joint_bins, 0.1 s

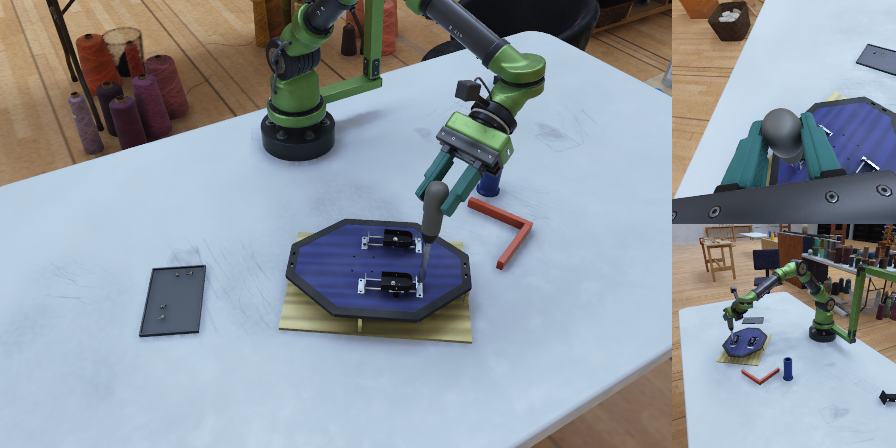R joints -12 38 5 74 -89 95 -101, 539 -38 233, 22 -79 -57, -96 -28 2, 34. Camera 1015 -469 768, -64 36 -68, 49 87 -1

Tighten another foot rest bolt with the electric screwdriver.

128 128 128 129 128 127 129 66
